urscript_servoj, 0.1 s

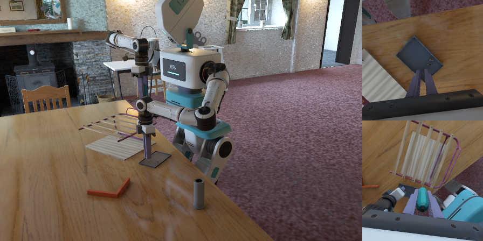R joints 119 16 -91 108 -62 88 -29, 327 -6 1037, 0 0 -100, -86 -50 0, 28. L joints 61 36 -74 110 -112 96 56, 406 137 796, 0 0 -100, 22 98 0, 14. Torso joints 329. Base. Camera 1086 1335 1477, -56 -76 -35, -80 60 -2
servoj([2.0706, 0.2730, -1.5965, 1.8856, -1.0799, 1.5330, -0.5005]) # right
rq_move(199) # right
servoj([1.0659, 0.6370, -1.2882, 1.9174, -1.9582, 1.6707, 0.9782]) # left
rq_move(227) # left
set_torso([0.329])
set_base([0.000, 0.000, 0.0000])

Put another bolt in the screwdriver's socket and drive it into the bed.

servoj([2.0703, 0.2745, -1.5961, 1.8868, -1.0805, 1.5313, -0.5003]) # right
rq_move(255) # right
servoj([1.0393, 0.6276, -1.2532, 1.9308, -1.9733, 1.7015, 1.2704]) # left
rq_move(235) # left
set_base([0.000, 0.000, 0.0003])
